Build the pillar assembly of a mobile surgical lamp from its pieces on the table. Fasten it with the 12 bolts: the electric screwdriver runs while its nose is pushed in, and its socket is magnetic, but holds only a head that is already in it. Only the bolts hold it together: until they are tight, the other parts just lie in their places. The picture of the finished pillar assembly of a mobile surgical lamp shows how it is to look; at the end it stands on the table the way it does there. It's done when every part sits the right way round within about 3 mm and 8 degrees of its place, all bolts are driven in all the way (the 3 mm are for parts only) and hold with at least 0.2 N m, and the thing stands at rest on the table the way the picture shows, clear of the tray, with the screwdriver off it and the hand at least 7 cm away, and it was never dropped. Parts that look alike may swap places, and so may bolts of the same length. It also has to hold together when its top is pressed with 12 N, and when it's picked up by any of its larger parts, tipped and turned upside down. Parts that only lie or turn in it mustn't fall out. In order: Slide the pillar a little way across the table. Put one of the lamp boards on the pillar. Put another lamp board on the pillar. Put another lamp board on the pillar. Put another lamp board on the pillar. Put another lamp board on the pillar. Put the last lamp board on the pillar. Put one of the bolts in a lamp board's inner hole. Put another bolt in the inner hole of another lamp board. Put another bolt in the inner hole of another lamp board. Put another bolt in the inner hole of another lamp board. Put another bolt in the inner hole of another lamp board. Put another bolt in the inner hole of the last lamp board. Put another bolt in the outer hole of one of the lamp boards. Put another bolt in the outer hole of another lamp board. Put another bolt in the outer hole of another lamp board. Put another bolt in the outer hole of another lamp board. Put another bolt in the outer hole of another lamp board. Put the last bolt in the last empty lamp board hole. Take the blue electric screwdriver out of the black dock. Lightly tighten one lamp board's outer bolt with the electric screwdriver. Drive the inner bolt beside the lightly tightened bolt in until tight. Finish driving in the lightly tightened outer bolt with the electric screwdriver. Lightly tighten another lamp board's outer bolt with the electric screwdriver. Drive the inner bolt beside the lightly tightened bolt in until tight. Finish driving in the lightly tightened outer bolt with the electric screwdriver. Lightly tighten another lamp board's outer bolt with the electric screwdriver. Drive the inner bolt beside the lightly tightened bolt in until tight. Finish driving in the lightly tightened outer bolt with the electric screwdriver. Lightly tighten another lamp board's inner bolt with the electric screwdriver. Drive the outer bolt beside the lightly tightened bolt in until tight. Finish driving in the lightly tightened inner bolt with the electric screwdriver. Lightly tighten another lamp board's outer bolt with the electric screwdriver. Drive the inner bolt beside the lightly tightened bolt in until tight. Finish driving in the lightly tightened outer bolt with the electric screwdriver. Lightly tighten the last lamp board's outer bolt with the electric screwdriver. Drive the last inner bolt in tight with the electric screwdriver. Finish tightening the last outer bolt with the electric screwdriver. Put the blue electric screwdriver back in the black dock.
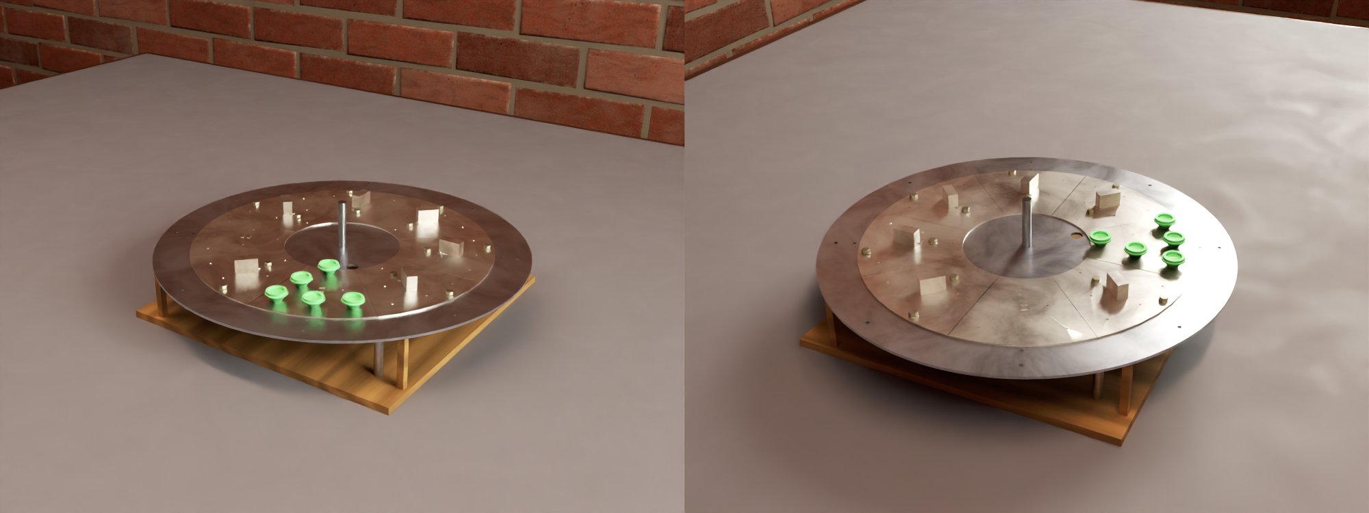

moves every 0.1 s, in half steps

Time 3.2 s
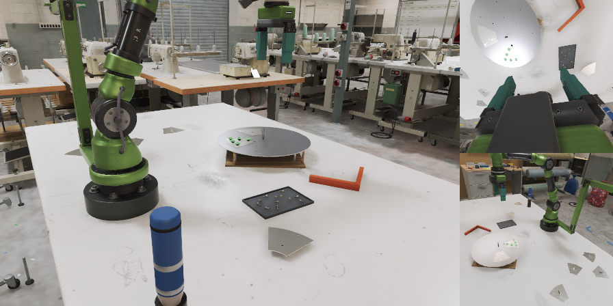C520 R532518482500600500555500417094e465470444

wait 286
R500500500500500500460
R499504503500498500460
R499508507500494500460
R500516513500486500500
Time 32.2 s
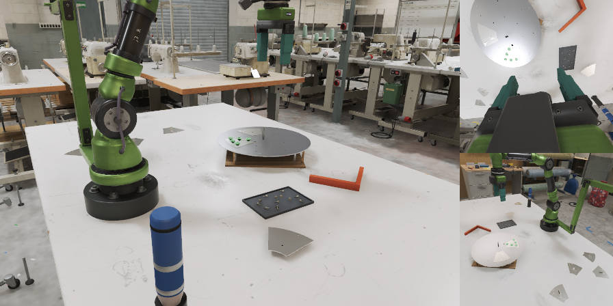C520 R532519483500600500558500419076e465470445

R502526517500478500460
R502534521500470500462
R500540527500466500500
R499542530500464500500
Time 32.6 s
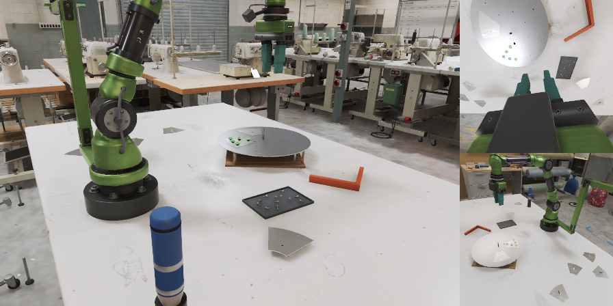C520 R532527488500600500575500434031e467471446

R500542531500462500500
R500542531500462500500
R499544530500462500500
R501544529500464500500
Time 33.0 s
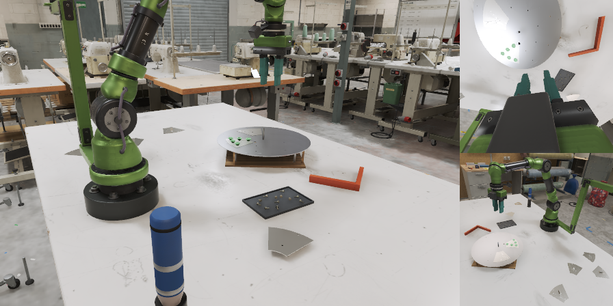C520 R532536495500600500591500458031e469473449

R502544530500464500500
R502544530502462499500
R501542529502462499500
R502542528500464500500
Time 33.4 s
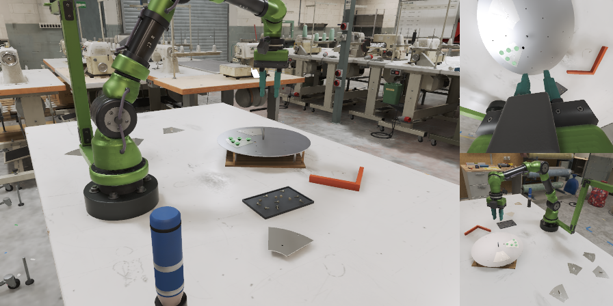C520 R532546502500600500599500485031e473476452

R501542529500464500500
R501542529500462500500
R501542529500462500500
R502542530500464500500
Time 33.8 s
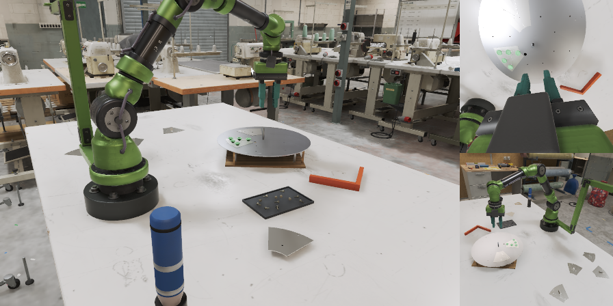C520 R533555508499600499599501514031e478479455

R502542530500464500500
R500544531502462499500
R500542531502462499500
R501538529500466500500
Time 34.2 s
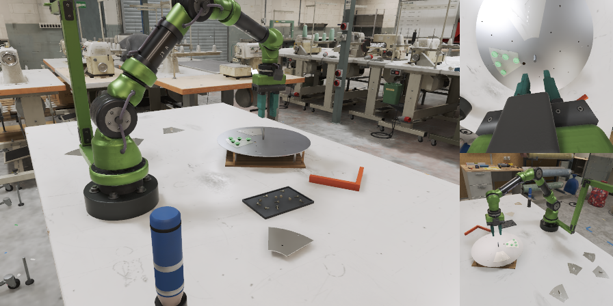C520 R533565515500600500591500541031e482484459

R503534525500470500500
R503528519500478500500
R502520513500486500500
R501510506502492499500
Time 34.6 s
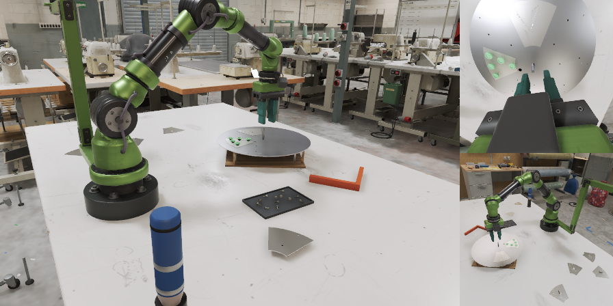C520 R533570519500600499584501554031e485488462

hold
R500500500500500500500
hold
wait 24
R497504499
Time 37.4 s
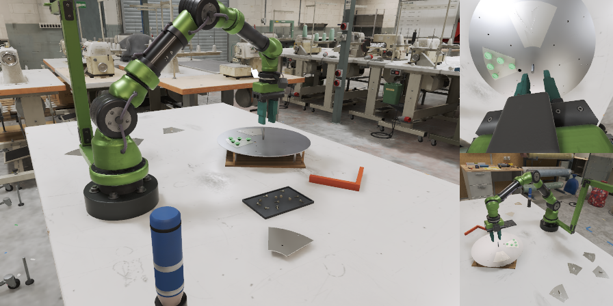C520 R533570519500600500584500555031e485488462

R495512498
R490522498
R489532501
R492536502
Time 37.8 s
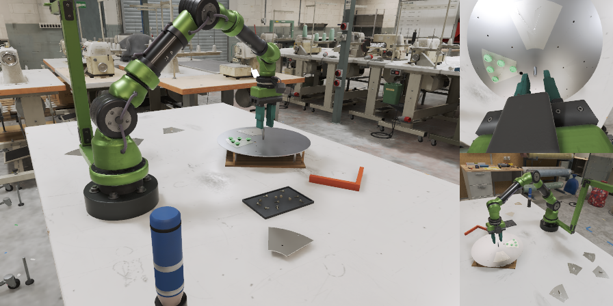C520 R532575518500600500584500555031e486488462

R496536500
R499528498
R500520500
R500512500
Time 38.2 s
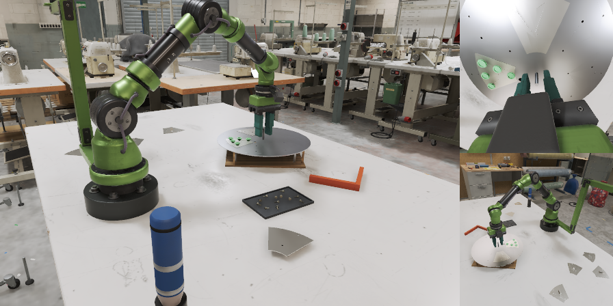C520 R531581518500600500584500555031e487490463

R500506500
hold
hold
R500500500500500500470
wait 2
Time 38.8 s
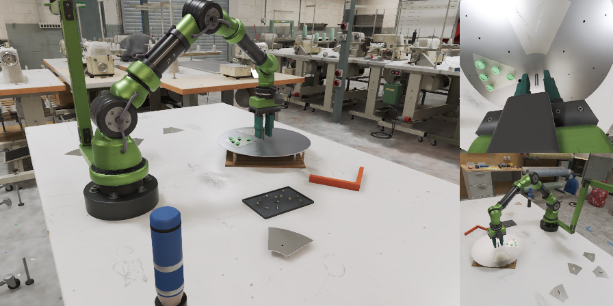C520 R531582518500600500584500555031e487490464

hold
hold
hold
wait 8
R496500497
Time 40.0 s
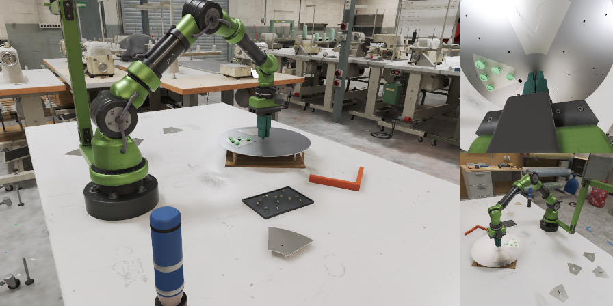C520 R531582518500600500584500555007e487490463

R491500495
R484500490
R480500487
R480500486
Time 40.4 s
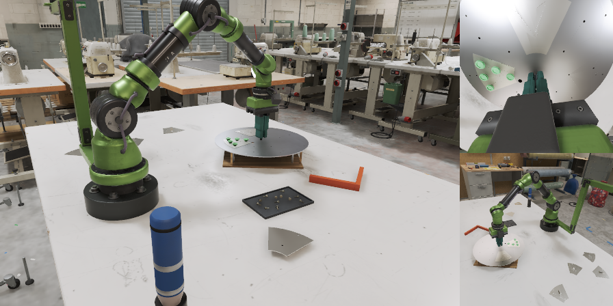C520 R529582517500600500584500555007e486488462

R479498484
R479498484
R480498486
R481498489
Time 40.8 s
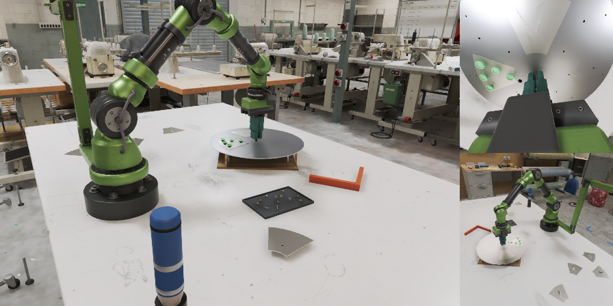C520 R524582514500600500584500555007e483485460

R484498490
R488498495
R495498498500500500521
hold
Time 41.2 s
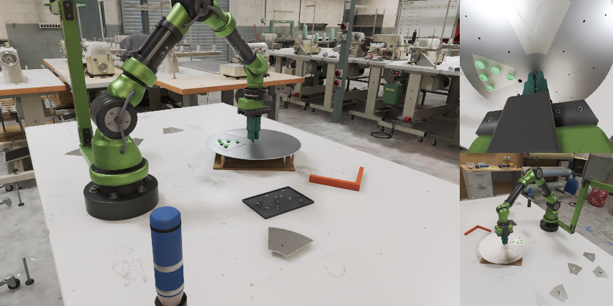C520 R522582512500600500584500555007e482484459

hold
hold
hold
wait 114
R500498500
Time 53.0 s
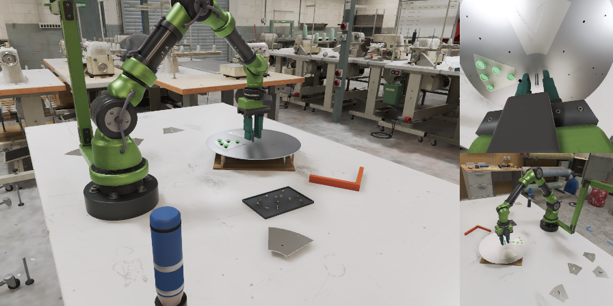C520 R522582512500600500584500555028e482484459

R500492500
R500484500
R498472501
R494464501500498500500
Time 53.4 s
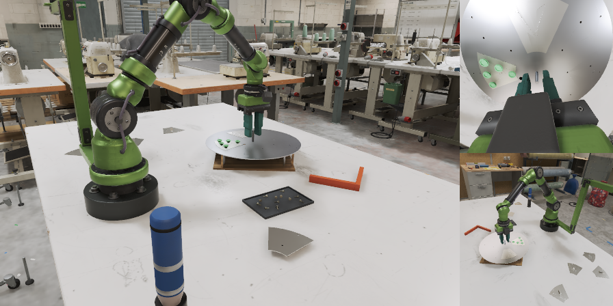C520 R522578512500600500584500555028e481482458

R486464503500492500500
R472470507500486500500
R454482516500478500500
R437492522498470501500
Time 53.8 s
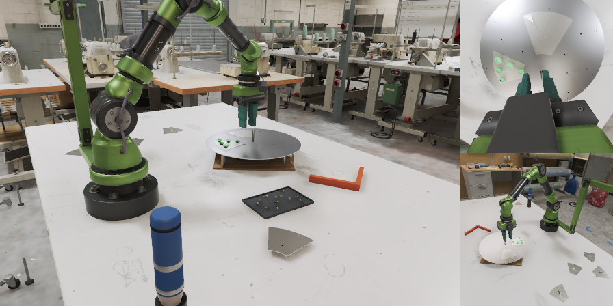C520 R516572514500600500578500563028e476479456

R426498523498466501500
R421502521500464500500
R419506522500462500500
R418508523500462500500
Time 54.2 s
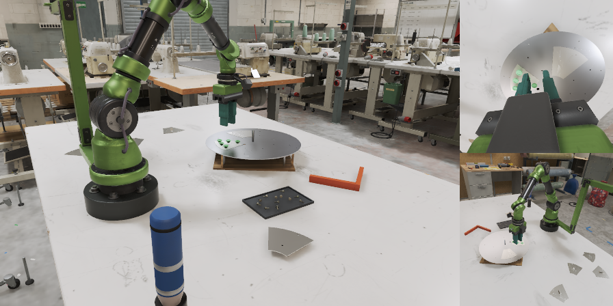C520 R501572518500600500561500580028e471476457

R419506522500464500500
R419504522501464502500
R418504524501462502500
R419504526500462500500
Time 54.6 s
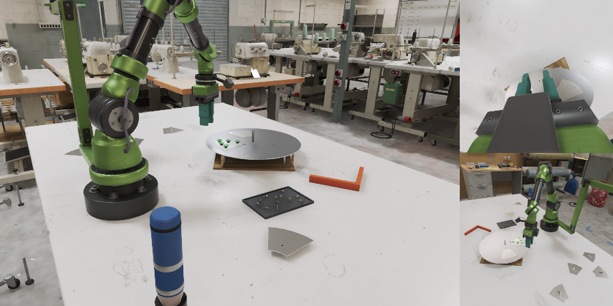C520 R483573523500600500536500593028e467475459

R418506524500464500500
R418506524500464500500
R417506525500462500500
R418508524500462500500
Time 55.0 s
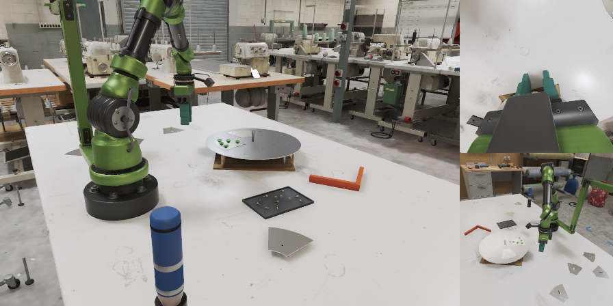C520 R463574530501600500504500600028e463476463

R419506522501464502500
R421506521501464502500
R422506523500462500500
R422506523500462500500
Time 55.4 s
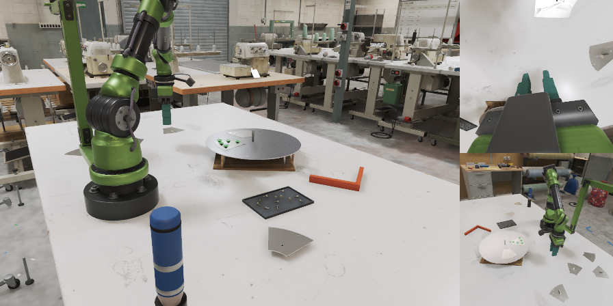C520 R445576535500600500476500597028e460478469

R421504525500464500500
R423504524500464500500
R421504525500462500500
R423506524500464500500
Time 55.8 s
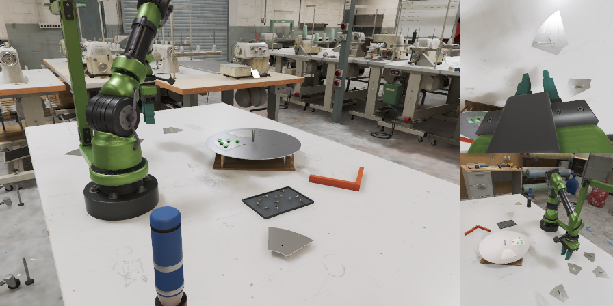C520 R428577540501600499450501587028e456483477

R428510522501466502500
R437518517501472502500
R454526511500480500500
R471528505500488500500
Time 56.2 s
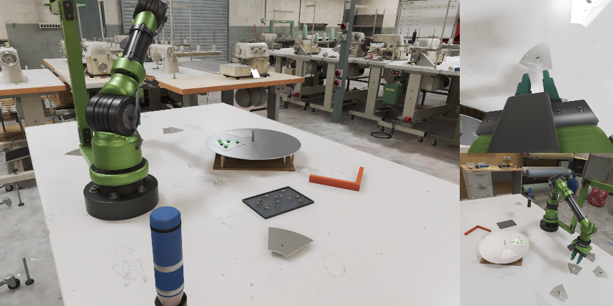C520 R415581544501600499433501574028e451488485

R486524503
R496516502
R500508500
hold
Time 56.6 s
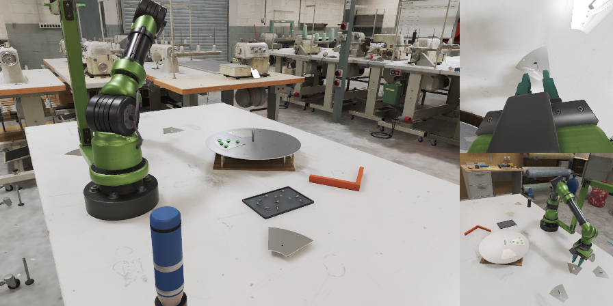C520 R413584544500600499431501573028e450490487

hold
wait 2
R500500500500498500500
hold
hold
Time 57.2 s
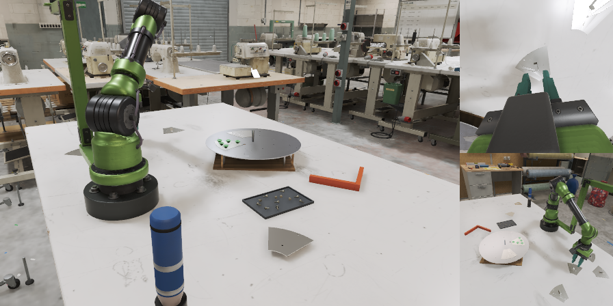C520 R413584544500600499431501572028e450490487

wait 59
R500502500
R499510498
R496522497
R496534497
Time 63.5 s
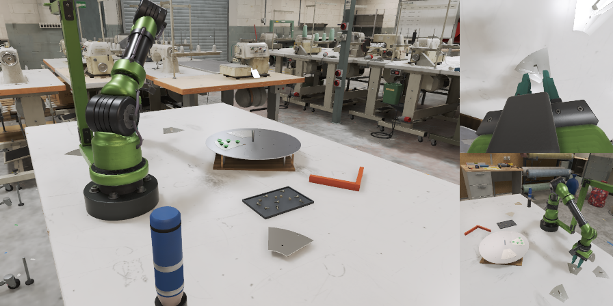C520 R412588544500600499431501572028e450491487

R498540496
R498536496
R499528498
R500518500
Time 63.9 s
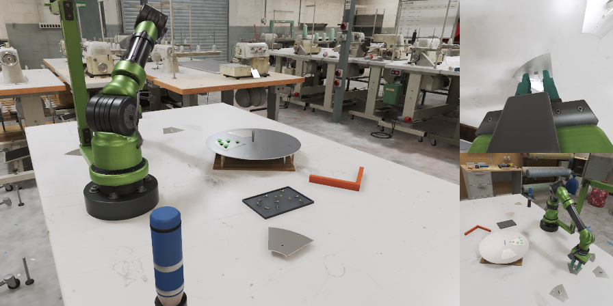C520 R412595543500600499431501572028e450494490

R500512500
hold
hold
R500500500500500500472
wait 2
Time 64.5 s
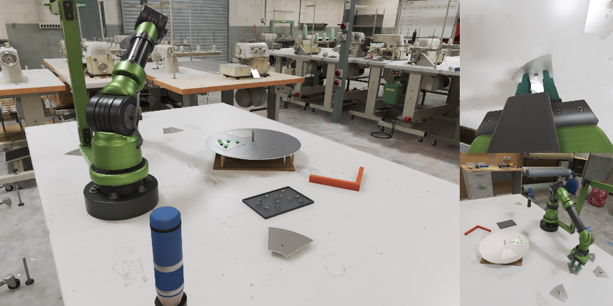C520 R412596543500600499431501572028e450495491

hold
hold
hold
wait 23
R500498500
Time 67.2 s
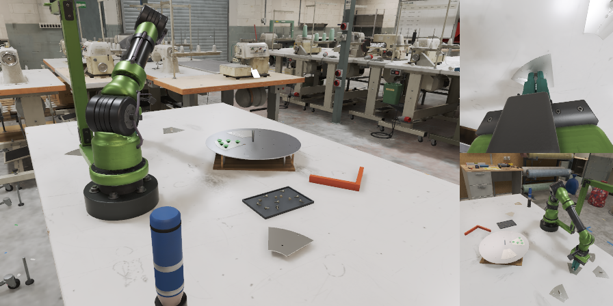C520 R412596543500600499431501572007e450495491

R500492500
R500482500
R501470502
R505460502500502500500
